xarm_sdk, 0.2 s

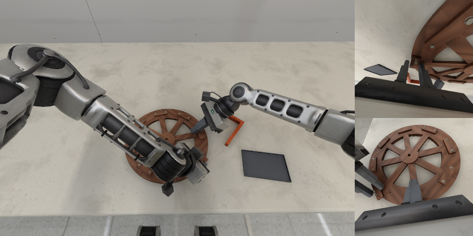R 435 -63 39, -16 65 -74, 97 23 0, 0. L 319 -75 28, 35 -45 -82, 79 61 0, 25. Base. Head 0 53. Camera 114 0 541, 60 0 -80, 0 -100 0
right.set_servo_cartesian([434.7, -63.3, 39.5, 179.9, -42.0, 103.6])
right.set_gripper_position(0)
left.set_servo_cartesian([318.8, -75.1, 27.7, -179.9, 34.9, 127.6])
left.set_gripper_position(196)
base.move(0.0, 0.0, 0.0)
head.move(0.1, 53.0)

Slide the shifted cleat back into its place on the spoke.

right.set_gripper_position(2)
left.set_servo_cartesian([318.6, -74.9, 28.3, -179.8, 34.9, 127.6])
left.set_gripper_position(72)
base.move(-0.1, 0.0, 0.0)
head.move(0.0, 53.0)
